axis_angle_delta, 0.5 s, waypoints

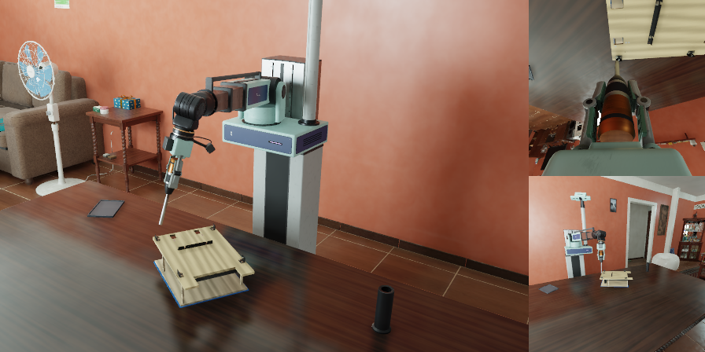R 728 140 261, 26 -13 -96, 50 87 2, 34. Base. Camera 1729 1131 792, -78 -52 -35, -56 83 3

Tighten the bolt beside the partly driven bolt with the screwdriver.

position: 0.1 0.1 -2.0; rotation: -0.79 -0.60 -0.13 1.8; gripper: 0.0
